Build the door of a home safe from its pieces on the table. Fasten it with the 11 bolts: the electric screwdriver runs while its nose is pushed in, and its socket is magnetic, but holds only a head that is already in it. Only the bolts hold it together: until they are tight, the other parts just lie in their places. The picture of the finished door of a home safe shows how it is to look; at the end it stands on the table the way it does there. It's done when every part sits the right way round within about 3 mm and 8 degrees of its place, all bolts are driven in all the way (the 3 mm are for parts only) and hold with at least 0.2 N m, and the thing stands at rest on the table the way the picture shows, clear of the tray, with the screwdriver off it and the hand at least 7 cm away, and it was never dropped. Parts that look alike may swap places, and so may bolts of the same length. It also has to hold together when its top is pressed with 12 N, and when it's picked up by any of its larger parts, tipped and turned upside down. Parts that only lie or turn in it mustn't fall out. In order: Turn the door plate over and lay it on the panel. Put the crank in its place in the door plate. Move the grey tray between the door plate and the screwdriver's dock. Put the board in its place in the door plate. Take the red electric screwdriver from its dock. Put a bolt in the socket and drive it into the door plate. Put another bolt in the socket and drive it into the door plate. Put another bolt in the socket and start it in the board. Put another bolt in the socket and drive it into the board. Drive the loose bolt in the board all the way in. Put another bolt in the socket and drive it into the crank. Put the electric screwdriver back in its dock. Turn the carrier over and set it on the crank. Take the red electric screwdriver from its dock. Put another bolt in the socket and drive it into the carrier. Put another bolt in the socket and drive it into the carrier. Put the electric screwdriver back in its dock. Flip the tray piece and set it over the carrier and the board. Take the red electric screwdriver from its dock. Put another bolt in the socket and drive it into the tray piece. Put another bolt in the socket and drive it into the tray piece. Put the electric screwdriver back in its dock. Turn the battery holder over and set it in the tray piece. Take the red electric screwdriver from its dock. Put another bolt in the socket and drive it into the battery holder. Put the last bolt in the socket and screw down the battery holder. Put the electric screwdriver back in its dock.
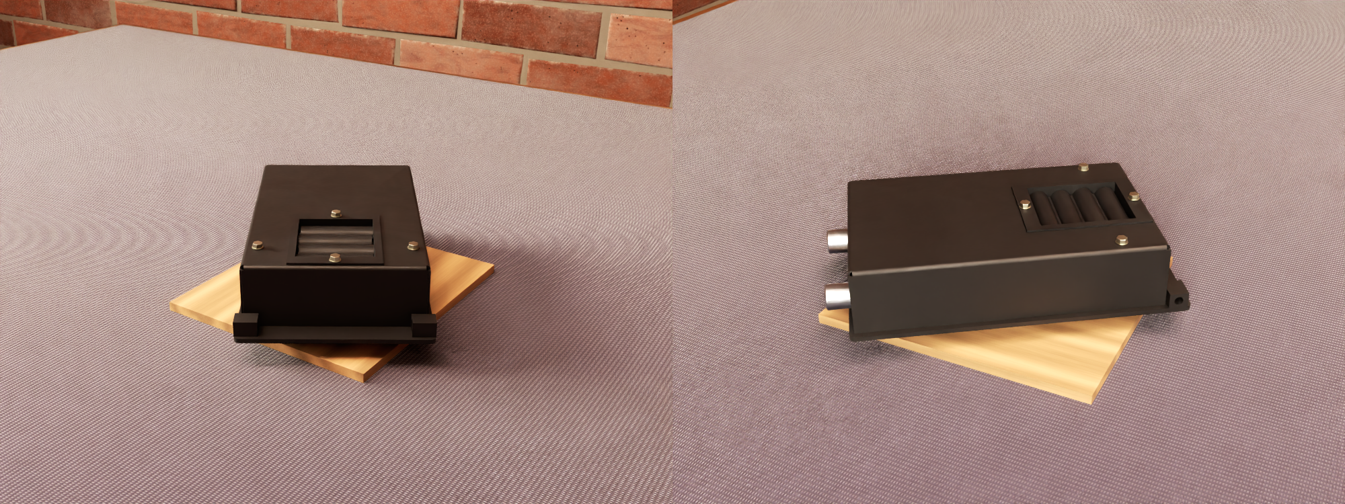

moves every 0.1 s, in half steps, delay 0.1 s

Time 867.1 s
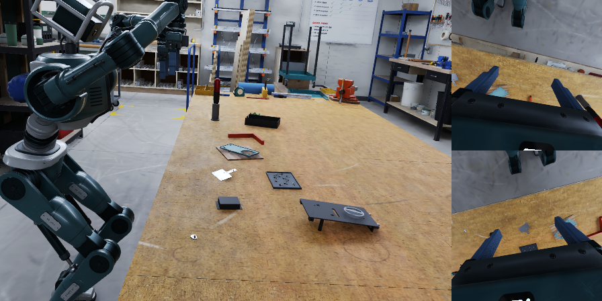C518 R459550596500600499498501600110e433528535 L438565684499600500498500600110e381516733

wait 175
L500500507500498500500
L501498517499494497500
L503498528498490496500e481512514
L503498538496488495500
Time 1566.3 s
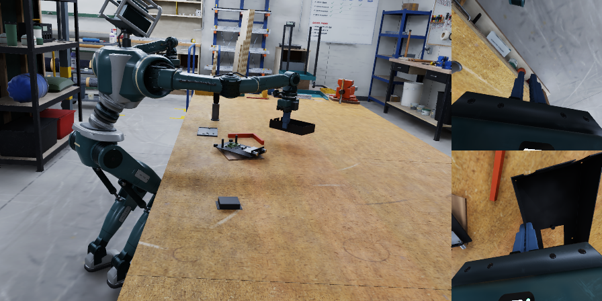C518 R573615690498600499566502575001e508566655 L428592831500600499436500577012e357559838

B490487451
B489486450
B492489460
B496494477
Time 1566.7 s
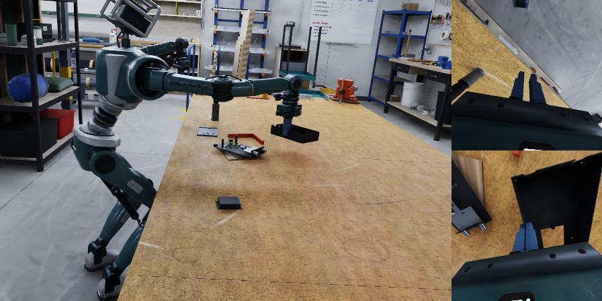C518 R570615659498600499575502566001e501566636 L443591818499600500446500584012e371559835

B498497487
B497494480
B494488464
B492484452
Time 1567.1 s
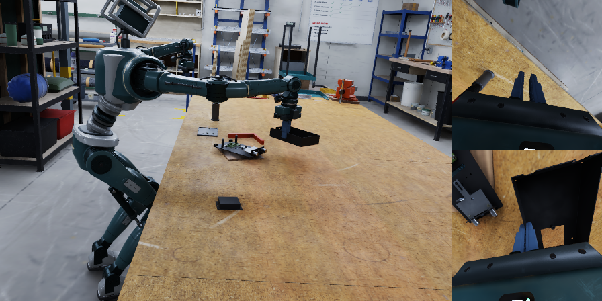C518 R566615641498600499580502560001e494566620 L453592809499600500453500589012e384559831

B493484451
B495488462
B497494481
B498496488
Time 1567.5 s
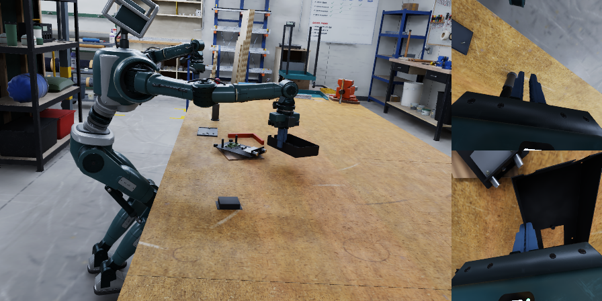C518 R558615615498600500586502550001e486566604 L465591795499600500464500593012e399559825

B498493477
B496487460
B495483450
B495484452
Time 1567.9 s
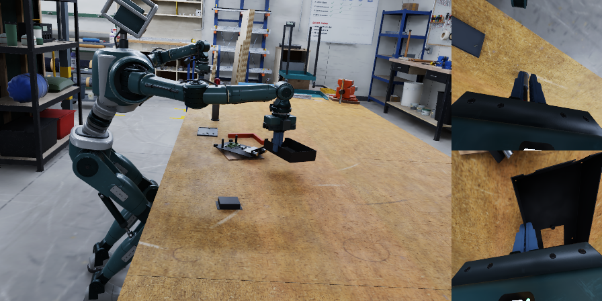C518 R551615597498600500590502543001e479566594 L474592784499600500472500596012e408559820

B496488464
B498494482
B500496488
B499492476
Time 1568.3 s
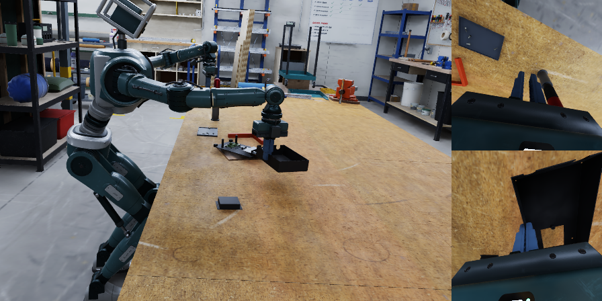C518 R542615577498600500594502534001e468566578 L482591771499600500481500598012e423559811

B498486458
B498483449
B498484452
B499489466
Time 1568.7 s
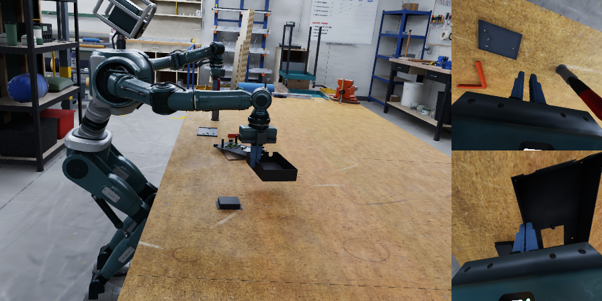C518 R528615552498600500597502522001e457566565 L492591752499600500493500600012e436559802

B499495485
hold
hold
hold
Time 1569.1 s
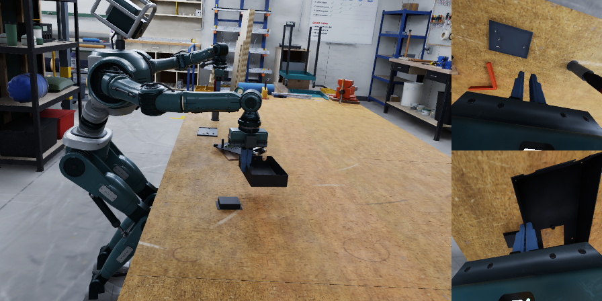C518 R522615545498600501598502518001e449566558 L495592746499600500497500600012e444559796

hold
hold
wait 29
R498496506503502499500
R497494519506506499500
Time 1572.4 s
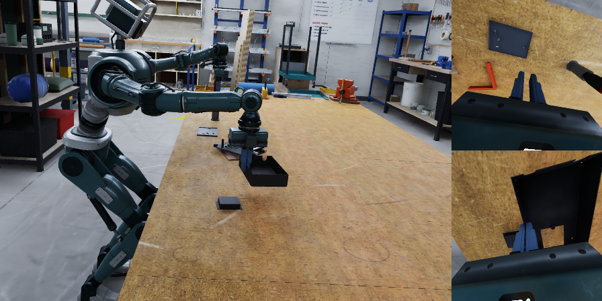C518 R522615545498600501598502518001e449566558 L495591746499600500497500600012e444559796

R493490539512514501500
R488484564521524502500
R487478588529532503500
R485474605534538506500
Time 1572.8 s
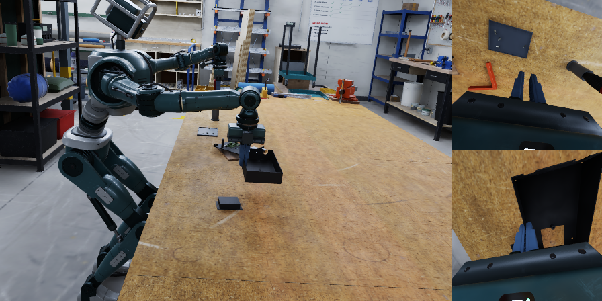C518 R520613556498599513600502505001e447567557 L495591746499600500497500600012e444559796

R482470613537540510500
R482468613537538513500
R484470612538538515500
R486470615538538518500
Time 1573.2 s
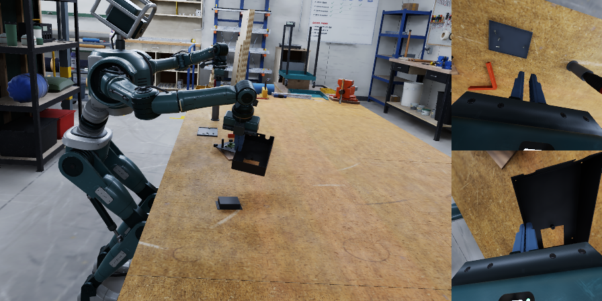C518 R516606583497590542595515474001e444570554 L495591746499600500497500600012e444559796

R484468614537536520500 L499500494496500499500
R484466612538534523500 L499498487488500499500
R483466609538532523500 L497496472476500501531
R484470607537530524500e495508497 L498496453460500500500
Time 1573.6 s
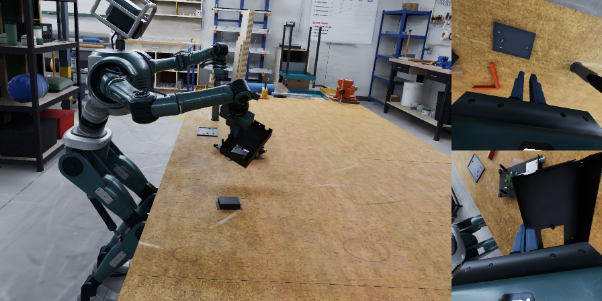C518 R513600607497575566582540458001e442573554 L495591743499600490497510600018e443560796

R485470605534528528500 L495494439446500498500
R484468607535526530500 L495490432438500500500
R484468612538526533500 L495488425433500499500
R484468614539524535500 L495490420429500498500e469532518
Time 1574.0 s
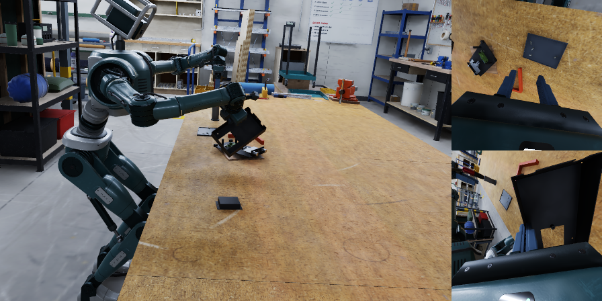C518 R509593630497554584560568458001e443575554 L494590728500586449498551586043e438567800

R484468614538520537500 L495488417425500498500
R484464612538516537500e518518517 L494484419425500498500
R483462609538514537500 L493480421426500499500
R482466606537512539500 L494480426427500497500
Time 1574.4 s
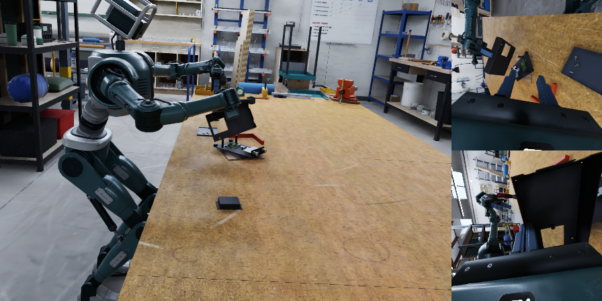C518 R506587652497531595536589472001e445579557 L493587712501552415499585552043e433573802

R480470602535510538500 L496482430432500498500
R481472593532508535500 L497484436442500500500e505574474
R486476575526504529500 L497488440457500500500e510576466
R492484552518502519500 L496494445474500499500e515564467
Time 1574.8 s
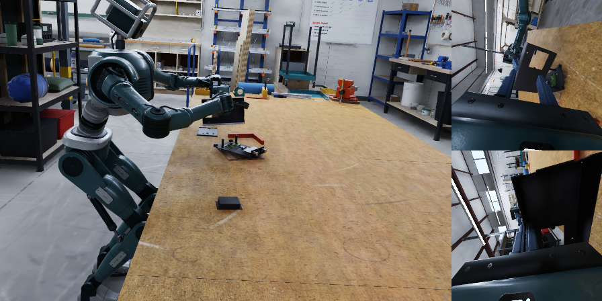C518 R502581673498507600508599494001e451585563 L492583698501508400499600508043e433586799

R494490530512502511500 L498498448488500499500e519550467
L499498454e518536469
R501496503 L499498466
R502498501500500500500 L498500477
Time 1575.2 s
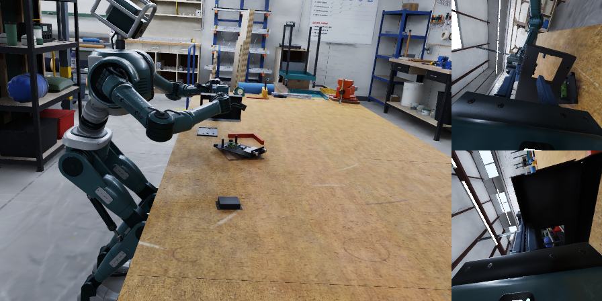C518 R501579678499499600500600501001e453589567 L492583687501500400500600500043e436598792

L499500487
hold
hold
L500500500
hold
R500498500502500501500
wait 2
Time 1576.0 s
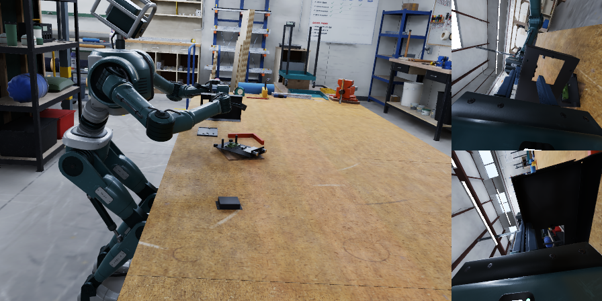C518 R501579679498499600500600501001e453589567 L492583685501500400500600500043e438599790

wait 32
L499500494502500501500
L499500490504500501500
L499500490
L499500490
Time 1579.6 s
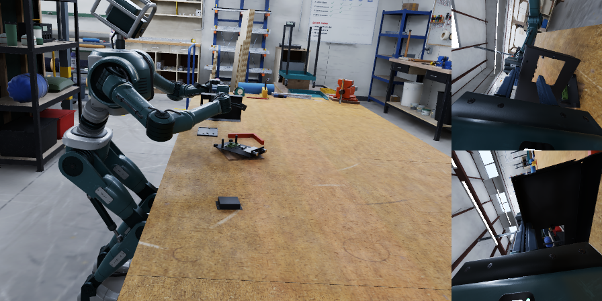C518 R501579679498499600500600501001e453589567 L492583683501502400499600502043e439598790

L499500490
L499500490
L499500490
L501500488
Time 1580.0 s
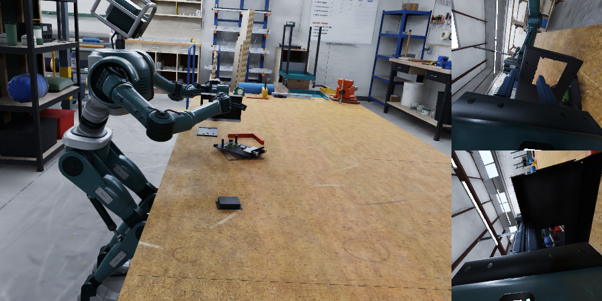C518 R501579679498499600500600501001e453589567 L492583681501502400499600502043e441598789

L502500489
L501500491
L499500490
L499500490
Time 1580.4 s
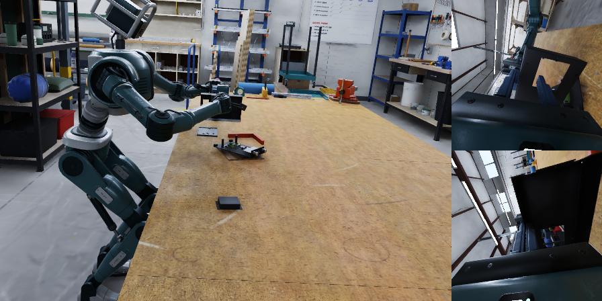C518 R501579679498499600500600501001e453589567 L492583679501502400499600502043e442598787

L501500491
L501500491
hold
hold
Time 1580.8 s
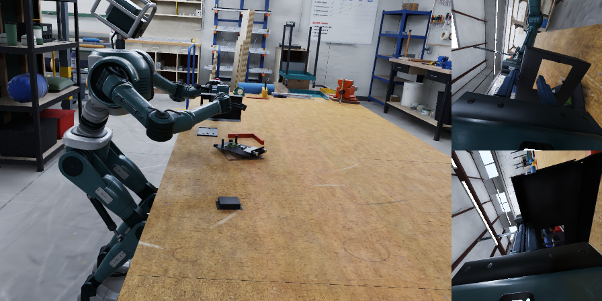C518 R501579679498499600500600501001e453589567 L492583677501502400499600502043e443599786

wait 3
L500500500500500500460
L500500500500500500460
L500500500500500500460
L500500500500500500467
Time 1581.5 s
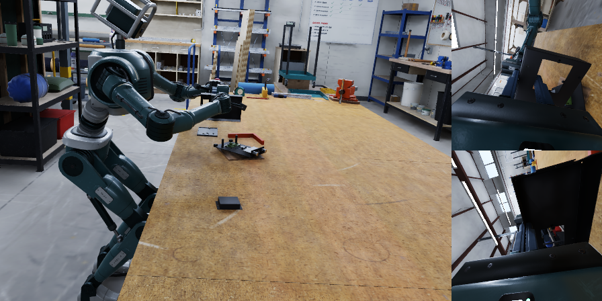C518 R501579679498499600500600501001e453589567 L492583677501502400499600502029e443599786

hold
hold
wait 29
R500500500500500500521
hold
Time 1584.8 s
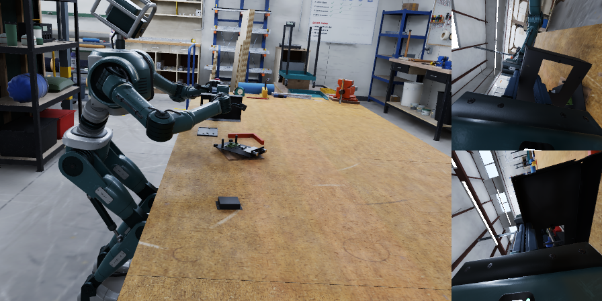C518 R501579679498499600500600501001e453589567 L493583677501502400500600502028e443599786

hold
hold
hold
hold
hold
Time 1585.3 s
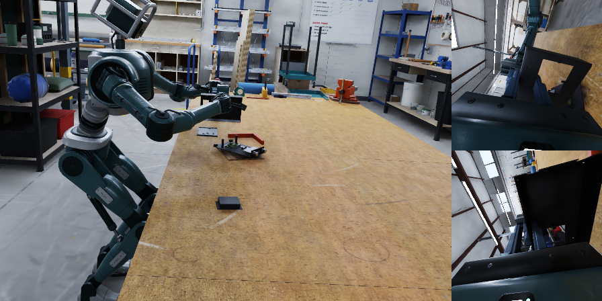C518 R501579679498499600500600501022e453589567 L493583677501502400499600502028e443599786

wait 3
R500500493
R499500483
R500498471 L499498502
R499498458 L498498506
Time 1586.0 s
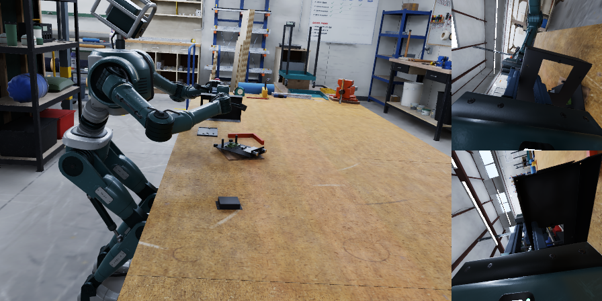C518 R501579676498499600500600501022e451589565 L493583677501502400499600502028e443599786

R498500453498500496500 L501500510504500498500
R499502451493498488500 L504504512511502495500
R498506456488498475500 L509512504521502490500
R500512460482496462500 L515520488534502484500
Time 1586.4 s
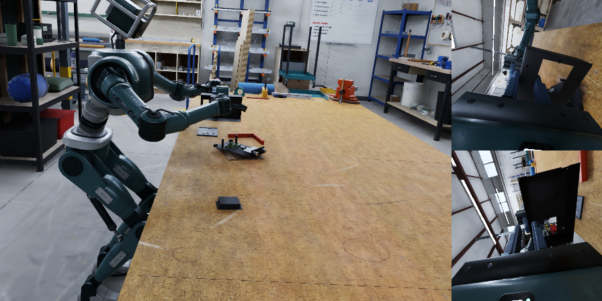C518 R501579666498503600506600497022e446586560 L493584679500508400501600508028e444595788

R499516461477492448500 L518528469549506480500
R500518464472490441500 L524534453560510475500
R499520466469488438500 L528536444565512474500
R496520466469484441500 L531536446567514475500
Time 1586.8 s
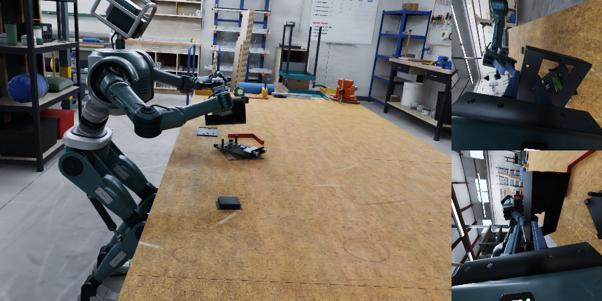C518 R501583658497522597545587481022e444582557 L498591671499546411518588545028e459580778

R496520466471480442500 L530532451564516475500
R499518466469476441500 L528528454562518479500
R499518466470472444500 L527526453562522483500
R499516466471470447500 L527528453562524486500
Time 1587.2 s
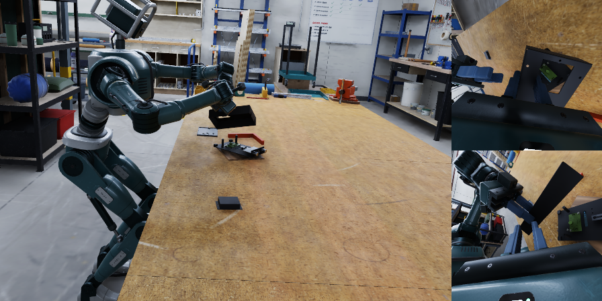C518 R500587651497542591578558475022e444579556 L503597661500579439536558574028e470567761

R497516465471468450500 L527528453563526489500
R497516462469462448500 L525526454562526490500
R498518460469458448500 L521526461550522493500
R498516460469456453500 L515528474534516496500
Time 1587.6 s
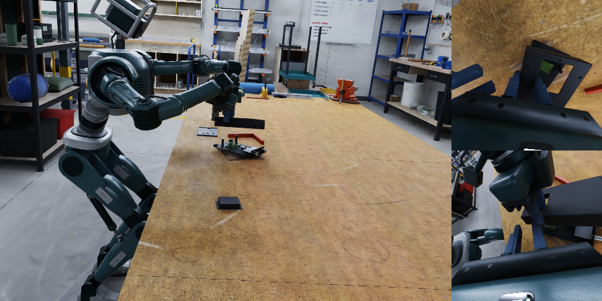C518 R500591642497565576599513493022e444576556 L510604650499599487556512582028e474555720

R497516462469454456500 L510530485520510499500
R498516463470452458500 L504532493510506499500
R498514463469450463500 L501526498
R497514462470448466500e508482503 L500516500
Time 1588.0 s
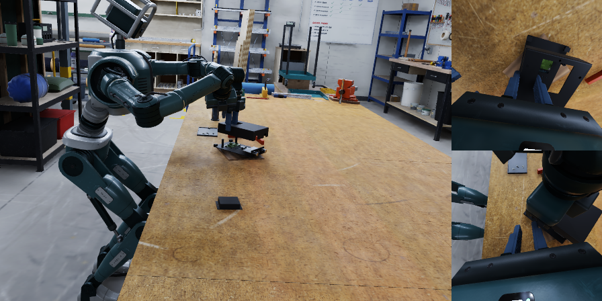C518 R499594634497579561596485524022e445575556 L512610648499600500561500579028e472557711

R498514460469444467500 L500508500
R499514458467442471500
R498514463469442475500
R498514463471442478500
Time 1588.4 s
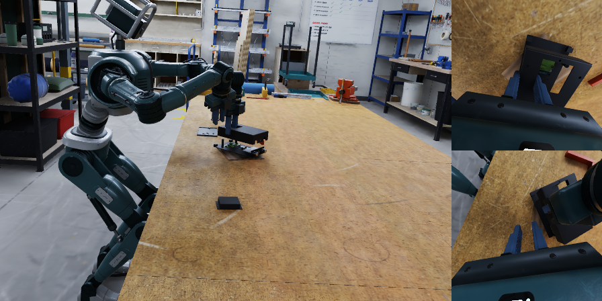C518 R499597625498592539572474565022e447572557 L512613647499600500561500579028e472558711

R497512462471442483500
R496512459468438486500
R497512462469440489500
R497510469474448492500e503488502
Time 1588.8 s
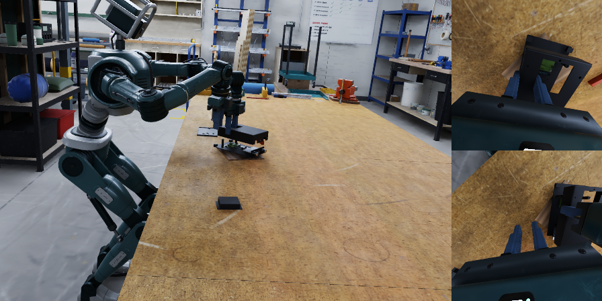C518 R498600617498599517532485594022e448570558 L512612648499600500561501579028e472558711

R498508477481460497500e501480498
R499506483487472498500 Le500496500
R501502488491484499500
hold
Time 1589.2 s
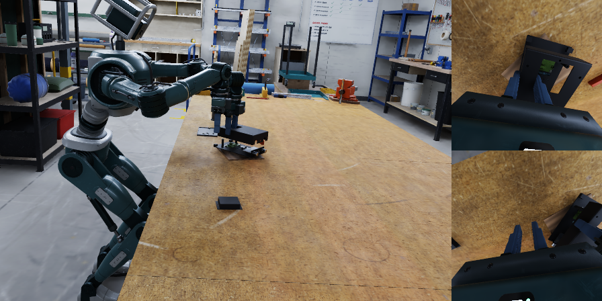C518 R498602611499600501500499600022e449567558 L512613648499600500561501579028e472558711

hold
R500500500
hold
hold
L500498500
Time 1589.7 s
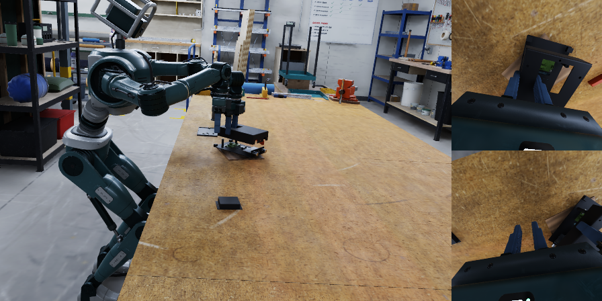C518 R498602610500600499498501600022e449566558 L512613648499600500561500579028e472558711

hold
hold
hold
hold
hold
hold
hold
hold
hold
L500498500501500498500
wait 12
L499500502
L497504501501502498500
L497508501
L498510499
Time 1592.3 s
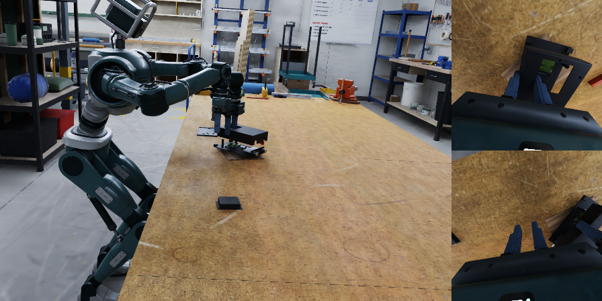C518 R498602610500600499498501600022e449566558 L512613648499600501562500579028e472558711

L500510500
L500510500
L500508500
L500508500
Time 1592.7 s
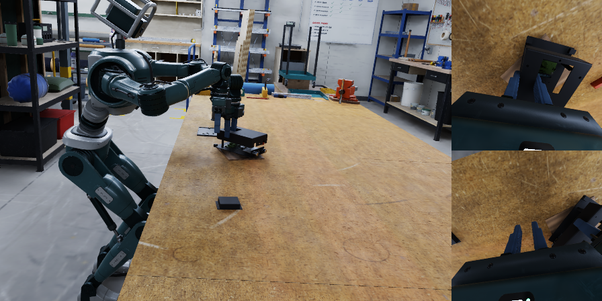C518 R498602610500600499498501600022e449566558 L511616648500600501562500579028e472559711

L500508500
L500508500
L500508500
L500510500
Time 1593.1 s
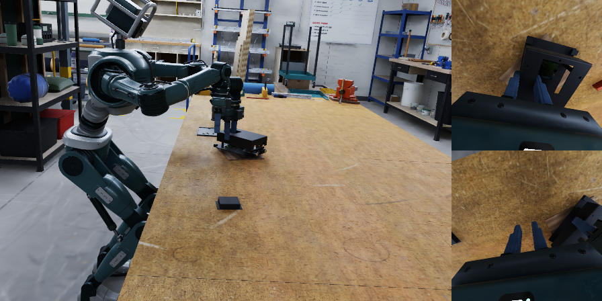C518 R498602610500600499498501600022e449566558 L511619648500600501562500579028e472561711

L499510502
L497510501
L500508500
L500508500
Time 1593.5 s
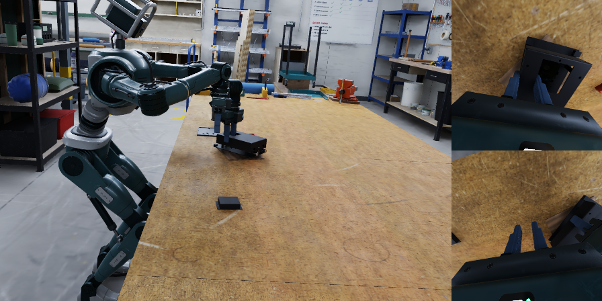C518 R498602610500600499498501600022e449566558 L511621648500600501562500579028e473562712

L499508502
L499508502
L497508501500502500500
L498508499
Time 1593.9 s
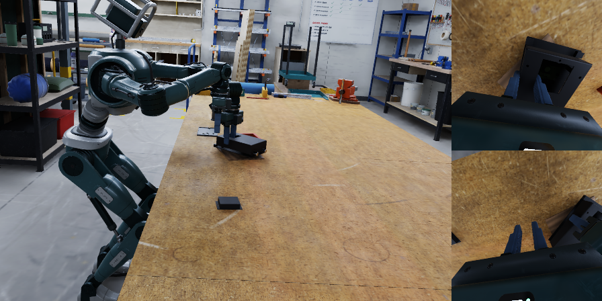C518 R498602610500600499498501600022e449566558 L511623648500600501562499579028e473563712

L498506499
L498506499
L498506499
L498506499
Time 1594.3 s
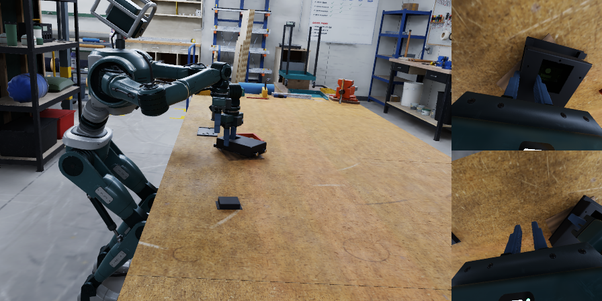C518 R498602610500600499498501600022e449566558 L511625648500600501562500579028e473564712

hold
L500500500500500500500
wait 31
L497500501
L497500501500502500500
hold
L499502502500504500500
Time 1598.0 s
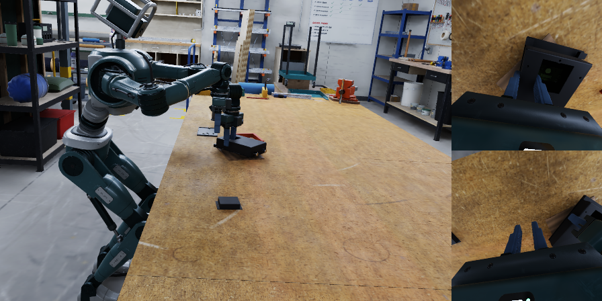C518 R498602610500600499498501600022e449566558 L511625648500600500562500578028e473564712

hold
hold
hold
hold
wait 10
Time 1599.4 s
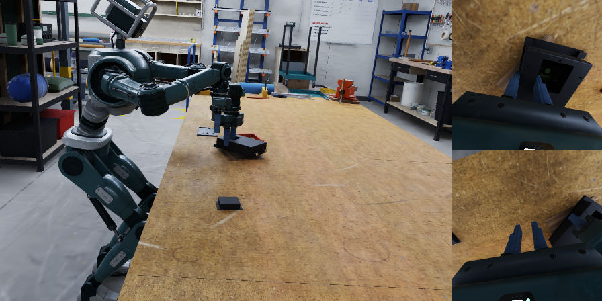C518 R498602610500600499498501600022e449566558 L511625648500600500563500578028e473564712

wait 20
L497502501501502498515
hold
L500500500
hold
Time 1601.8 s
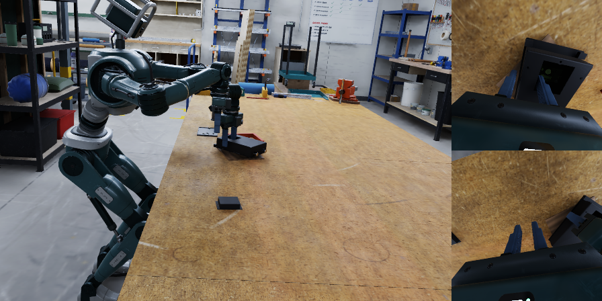C518 R498602610500600499498501600022e449566558 L511625648500600501563499577043e473564713

hold
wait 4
L500492500
L500484500
L500468500
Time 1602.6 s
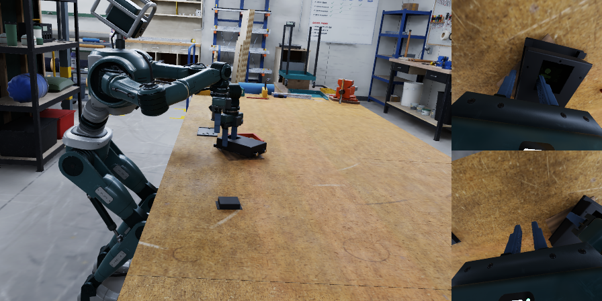C518 R498602610500600499498501600022e449566558 L511624648500600501564499577043e473563713

L500454500
L501454503
L501468503
L500484500
